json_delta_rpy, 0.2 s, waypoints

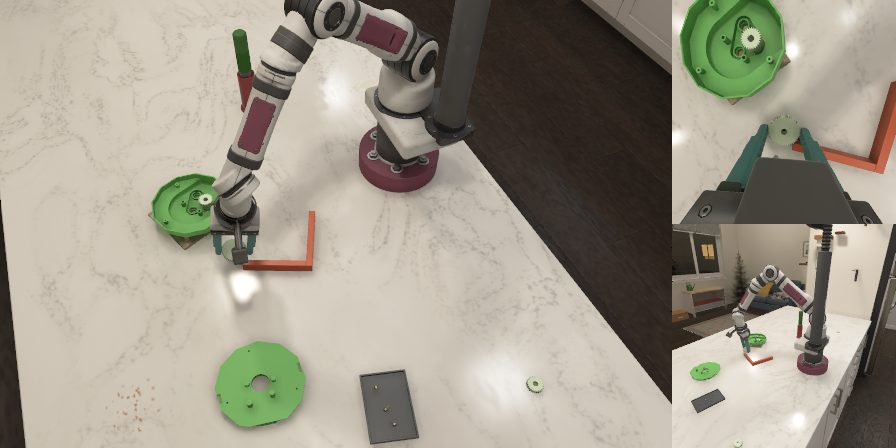R 398 104 37, 8 -24 -97, -94 29 -15, 46. Camera 464 763 943, -23 -56 -80, -92 39 -1

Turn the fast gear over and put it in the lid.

{"arm": {"position": {"x": 0.0, "y": 0.1, "z": 0.1}, "rotation": {"roll": 0.9, "pitch": -1.9, "yaw": -7.0}, "grip": 0.46}}
